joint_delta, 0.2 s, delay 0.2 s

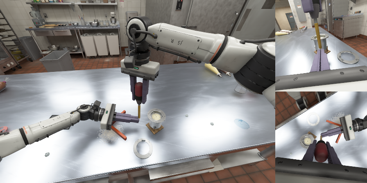R joints 102 8 -86 71 -80 99 -88, 498 -7 204, 0 0 -100, 47 88 0, 36. L joints 56 39 -78 77 -27 50 -100, 497 5 62, 0 -98 -21, -100 0 0, 2. Torso joints 281. Base. Head 0 37. Camera 157 0 503, 79 0 -61, 0 -100 0

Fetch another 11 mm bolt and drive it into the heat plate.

R499501500501499499499490 L500500501501502500499498
